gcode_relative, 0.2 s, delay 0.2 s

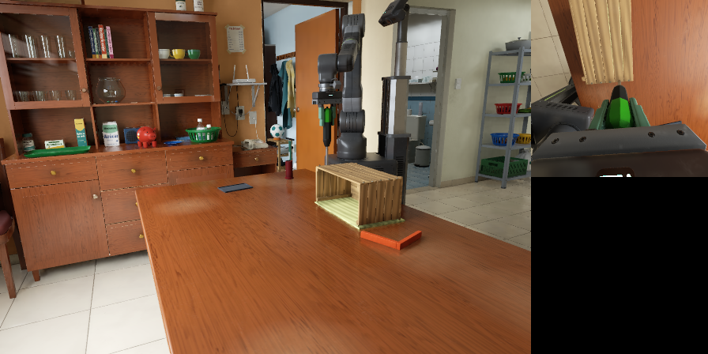R 270 323 1090, 0 0 -100, 97 26 0, 35. Base. Camera 626 1699 1210, -7 -97 -23, -100 8 -3

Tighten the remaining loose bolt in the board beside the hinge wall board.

G91 G1 X0.0 Y0.0 Z0.0 A0.0 B0.0 C0.0 S0.0
